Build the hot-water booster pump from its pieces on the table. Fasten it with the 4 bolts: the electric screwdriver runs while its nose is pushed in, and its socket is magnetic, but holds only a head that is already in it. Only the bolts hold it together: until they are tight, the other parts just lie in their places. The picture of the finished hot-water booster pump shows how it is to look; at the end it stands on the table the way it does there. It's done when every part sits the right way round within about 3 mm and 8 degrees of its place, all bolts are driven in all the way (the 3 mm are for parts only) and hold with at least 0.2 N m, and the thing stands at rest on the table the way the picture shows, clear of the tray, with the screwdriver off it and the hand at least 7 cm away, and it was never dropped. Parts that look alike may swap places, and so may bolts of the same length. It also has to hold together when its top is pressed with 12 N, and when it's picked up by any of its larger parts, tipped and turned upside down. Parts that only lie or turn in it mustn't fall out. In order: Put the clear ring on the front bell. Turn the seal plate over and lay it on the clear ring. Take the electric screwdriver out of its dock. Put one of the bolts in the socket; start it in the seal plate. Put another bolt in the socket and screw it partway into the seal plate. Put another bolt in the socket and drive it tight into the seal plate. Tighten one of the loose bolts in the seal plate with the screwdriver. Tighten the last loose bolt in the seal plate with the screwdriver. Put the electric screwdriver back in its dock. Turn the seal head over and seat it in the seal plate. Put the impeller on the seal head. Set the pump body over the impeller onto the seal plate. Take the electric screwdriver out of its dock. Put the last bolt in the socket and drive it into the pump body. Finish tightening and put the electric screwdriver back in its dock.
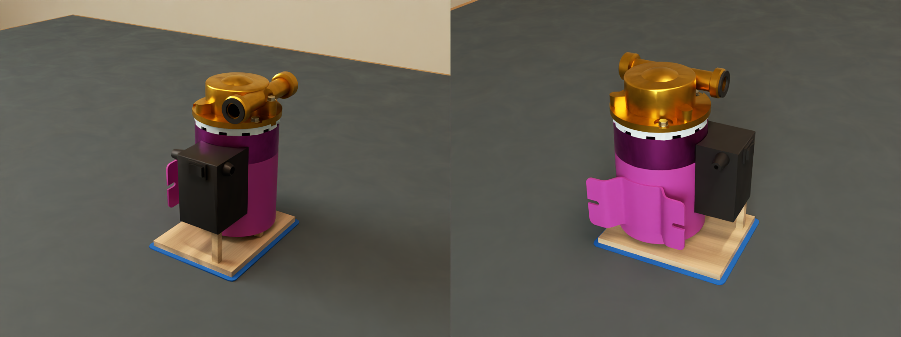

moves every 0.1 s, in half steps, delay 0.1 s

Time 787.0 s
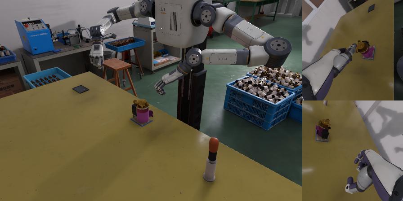C530 R419619556499600500504500400030t516516607i516578607m507544574r490540566l479539559e433558659 L517625479500600500599500487000t564404580i523420605m505416611r487422606l468432591e621570458

B500531500
B500542500
B500551500
B500559500
B500564500
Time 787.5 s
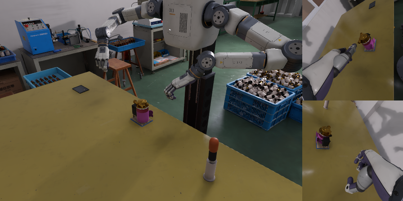C530 R434619539499600500504500400030t516516607i516578607m507544574r490540566l479539559e448558642 L533625463500600500599500487000t564404580i523420605m505416611r487422606l468432591e637570441

B500568499
B500569499
B500571500
B500569500
B500565500
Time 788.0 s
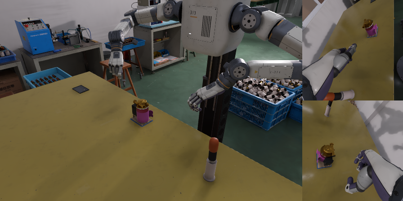C530 R456619516499600500504500400030t516516607i516578607m507544574r490540566l479539559e467558621 L554625439500600500599500487000t564404580i523420605m505416611r487422606l468432591e656570420

R500500500 B499557500
L497500503 B499550500
B500541500
B501531499
B500520500
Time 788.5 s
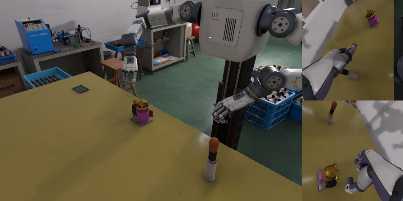C530 R474618496499600500504500400030t516516607i516578607m507544574r490540566l479539559e486558600 L572625419499600500599501487000t564404580i523420605m505416611r487422606l468432591e675570399

hold
hold
hold
hold
hold
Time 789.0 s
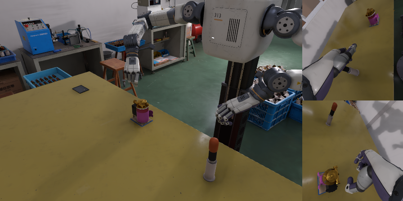C530 R475619494499600500504500400030t516516607i516578607m507544574r490540566l479539559e490558597 L574625417500600500599500487000t564404580i523420605m505416611r487422606l468432591e678570396

hold
hold
hold
hold
hold
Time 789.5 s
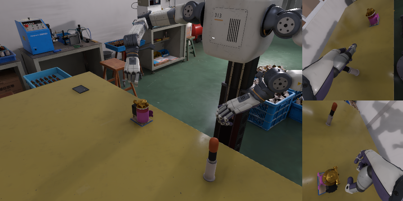C530 R476619494499600500504500400030t516516607i516578607m507544574r490540566l479539559e490558597 L574625417499600500599501487000t564404580i523420605m505416611r487422606l468432591e678570395

hold
hold
hold
hold
hold
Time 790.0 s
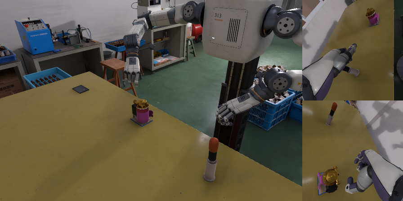C530 R476619493499600500504500400030t516516607i516578607m507544574r490540566l479539559e490558597 L574625417499600500599501487000t564404580i523420605m505416611r487422606l468432591e678570395

hold
hold
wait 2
L499496496507498502500
L497492490514494505500
L497486480521492507500
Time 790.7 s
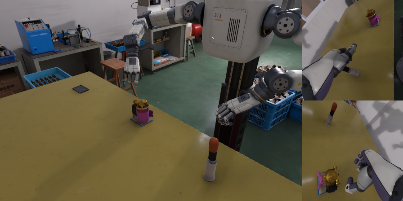C530 R476619494499600500504500400030t516516607i516578607m507544574r490540566l479539559e490558597 L574625416498600505599502488000t564404580i523420605m505416611r487422606l468432591e679568395

L494480472527490509500
L493476469532488510500
L491476469532486512500
L491476467534484511500
L490476465534486511500
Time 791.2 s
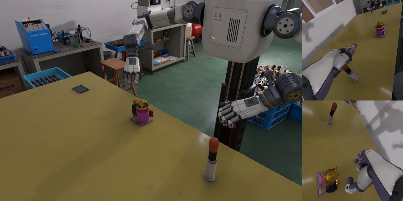C530 R476619493499600500504500400030t516516607i516578607m507544574r490540566l479539559e490558597 L572619410489596527599512500000t564404580i523420605m505416611r487422606l468432591e681559393

L491476467534486511500
L490476472534486511500
L491478474536486511500
L491482475537486513500
L493488475535486513500
